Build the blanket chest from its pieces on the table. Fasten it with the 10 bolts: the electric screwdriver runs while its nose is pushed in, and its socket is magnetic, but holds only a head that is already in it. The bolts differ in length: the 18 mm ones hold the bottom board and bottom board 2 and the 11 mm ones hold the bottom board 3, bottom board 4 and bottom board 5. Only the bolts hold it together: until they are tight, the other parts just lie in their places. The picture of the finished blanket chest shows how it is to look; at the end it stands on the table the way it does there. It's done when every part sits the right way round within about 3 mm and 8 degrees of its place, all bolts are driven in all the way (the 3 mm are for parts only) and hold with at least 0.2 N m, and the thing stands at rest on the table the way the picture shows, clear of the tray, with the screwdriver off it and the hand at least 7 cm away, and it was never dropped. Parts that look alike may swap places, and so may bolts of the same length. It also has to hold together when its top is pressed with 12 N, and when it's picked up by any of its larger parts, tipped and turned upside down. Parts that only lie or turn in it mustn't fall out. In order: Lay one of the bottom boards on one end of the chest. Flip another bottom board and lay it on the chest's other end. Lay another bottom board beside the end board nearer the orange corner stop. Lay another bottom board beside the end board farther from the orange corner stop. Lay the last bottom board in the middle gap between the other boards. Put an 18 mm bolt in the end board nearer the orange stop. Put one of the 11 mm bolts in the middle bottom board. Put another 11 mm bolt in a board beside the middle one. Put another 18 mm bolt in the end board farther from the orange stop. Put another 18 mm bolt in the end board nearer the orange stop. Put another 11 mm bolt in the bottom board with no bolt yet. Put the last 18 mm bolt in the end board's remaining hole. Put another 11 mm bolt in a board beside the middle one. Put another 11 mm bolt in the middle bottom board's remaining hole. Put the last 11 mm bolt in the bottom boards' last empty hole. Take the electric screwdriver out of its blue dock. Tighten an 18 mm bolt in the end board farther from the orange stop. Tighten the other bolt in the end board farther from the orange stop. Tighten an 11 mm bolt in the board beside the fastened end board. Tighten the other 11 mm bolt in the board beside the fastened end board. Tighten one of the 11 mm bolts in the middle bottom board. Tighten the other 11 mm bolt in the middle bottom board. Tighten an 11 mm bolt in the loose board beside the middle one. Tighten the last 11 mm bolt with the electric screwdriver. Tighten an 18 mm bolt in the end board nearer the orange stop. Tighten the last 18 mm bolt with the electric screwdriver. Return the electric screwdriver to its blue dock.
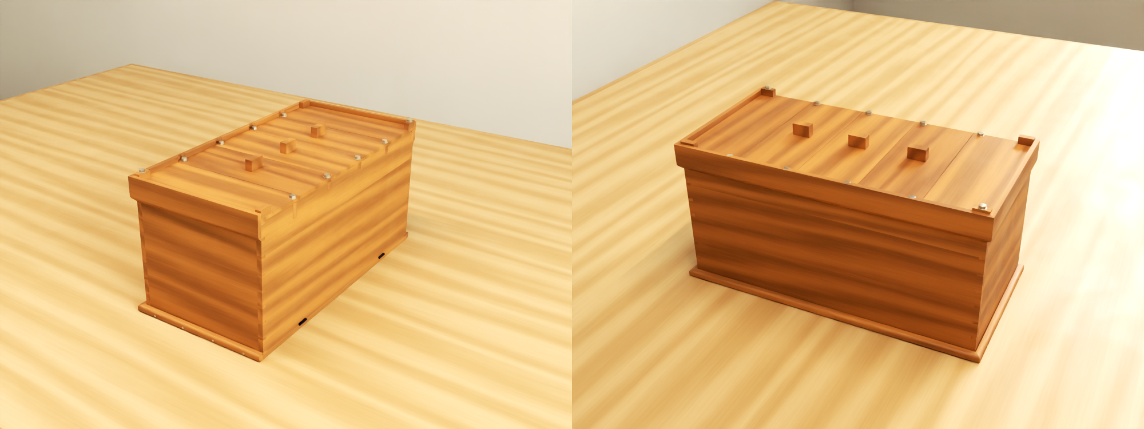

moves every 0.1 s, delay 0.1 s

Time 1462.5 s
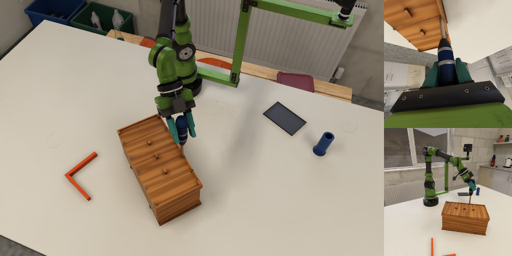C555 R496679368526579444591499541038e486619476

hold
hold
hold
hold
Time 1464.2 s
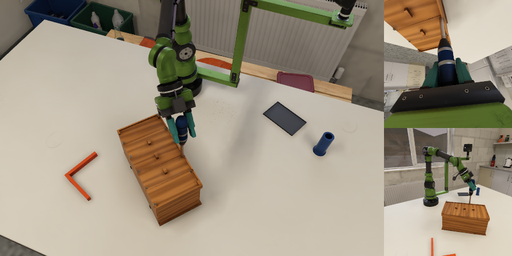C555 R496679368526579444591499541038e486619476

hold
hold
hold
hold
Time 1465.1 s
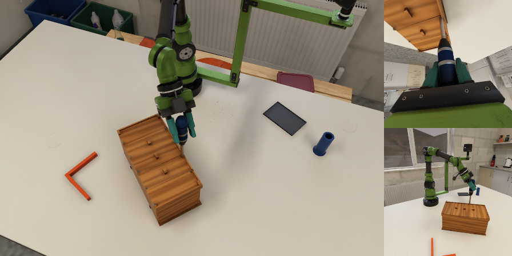C555 R496679368526579444591499541038e486619476

hold
hold
hold
hold
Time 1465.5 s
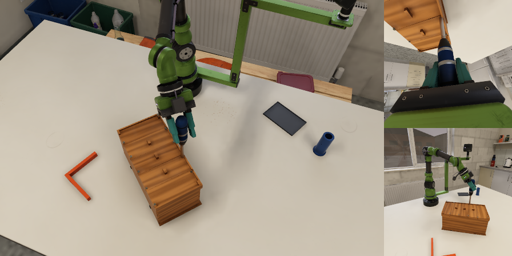C555 R496679368526579444591499541038e486619476

hold
hold
hold
R500501501
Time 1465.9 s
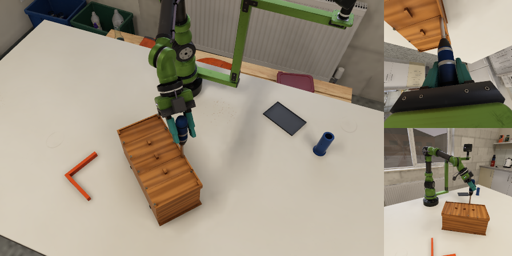C555 R496679368526579444591499541038e486619476

R499500501
R496500501500500497500
R492500500501500494500
R487501500501500490500
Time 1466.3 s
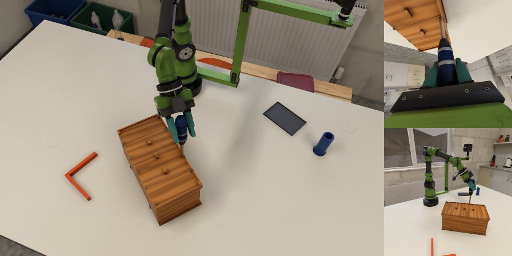C555 R495679368527578444591498541038e486619477

R483502500501500486500
R481503499501500484500
R482504499502500485500
R484505500502500487500e476506493
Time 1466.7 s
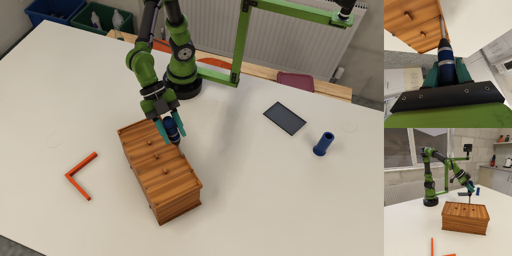C555 R489679368540573444589482541038e477620474

R486505500501500489500
R491503500501500493500
R496499500501500497500
R500494501501500501500
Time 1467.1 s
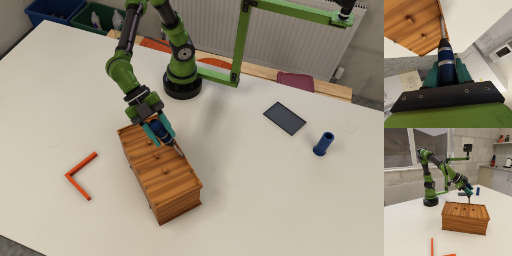C555 R483680367554564446584464541038e467623472

R503489501500500503500
R504490502500498504500
R503493504499495504500
R502493506498490506500
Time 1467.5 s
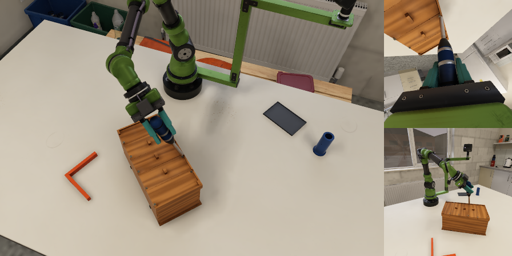C555 R483677368552566447585467541038e470622473

R503493510497485508500
R505494514497480510500
R505494516496476512500e502500497
R506495517495473512500
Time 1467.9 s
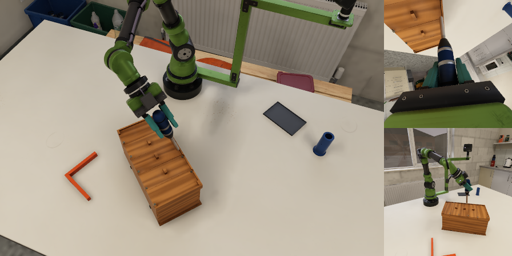C555 R485675372555571455577479560038e470622473

R507496517495473510500
R505497516495476508500
R504498513496480506500
R503499509497486504500
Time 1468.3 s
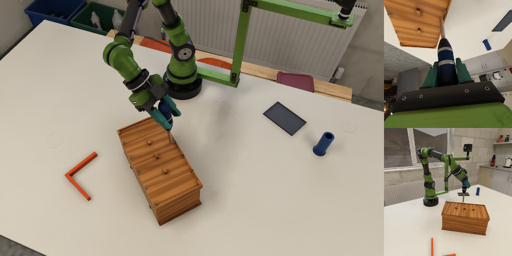C555 R487673380557577472550495587038e469622472

R502500505499491503500
R501500502
R501499501500499500500
hold
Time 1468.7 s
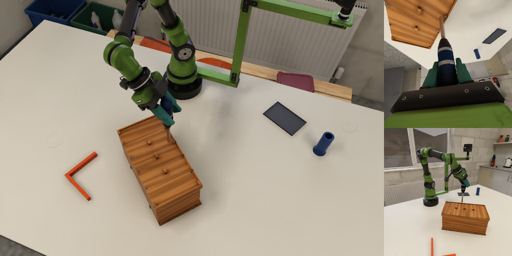C555 R488673382557579479536499593038e468623471

hold
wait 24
R500500500
R501501501
R502503502
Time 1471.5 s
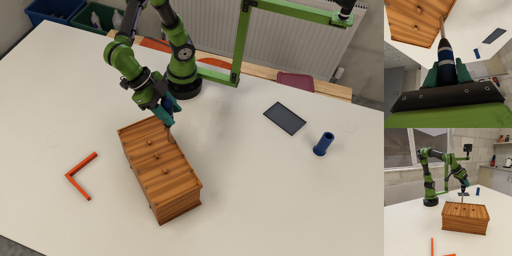C555 R488673382558579479536499593038e468623471

R503503502
R503503502
R503503502
R503504502
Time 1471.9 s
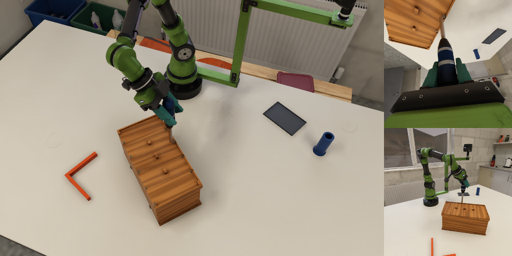C555 R489675383558579479536499593038e469622472

R503504503
R502503503
R502503502
R503503502
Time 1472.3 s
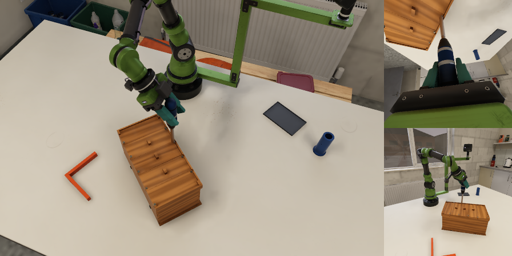C555 R491677384558579479536499593038e470622473

R502502501e507498500
R500502500
hold
hold
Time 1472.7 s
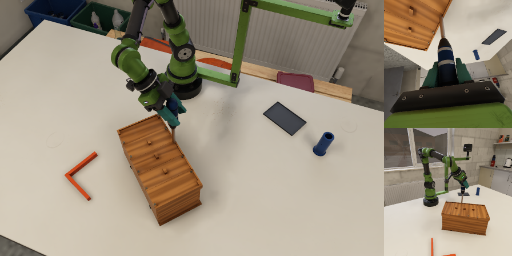C555 R492677385558579478536499593038e472621473

hold
R499503500
hold
R500502500
R501501500
hold
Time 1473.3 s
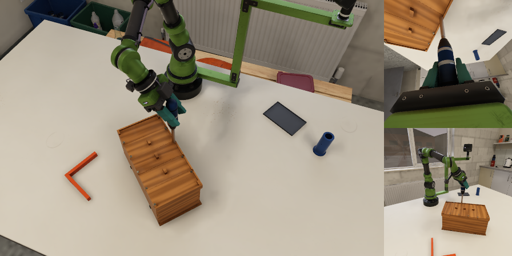C555 R491678385558579479536499593038e472621473

hold
hold
hold
R499502500
